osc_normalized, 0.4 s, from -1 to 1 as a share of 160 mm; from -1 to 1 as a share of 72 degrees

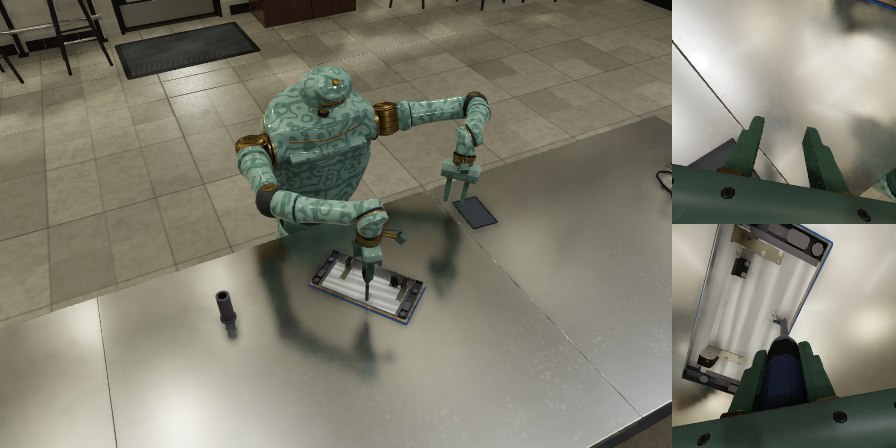R 657 -84 146, 0 0 -100, 97 -25 0, 30. L 509 298 154, 20 -24 -95, -76 -65 0, 40. Base. Camera 1473 -523 1192, -67 28 -68, 41 91 -2

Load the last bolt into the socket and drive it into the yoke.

[-0.003, 0.001, -0.023, 0.000, 0.000, 0.000, 1.00, 0.000, 0.000, 0.000, 0.000, 0.000, 0.000, 0.28, 0.000, 0.000, 0.000]
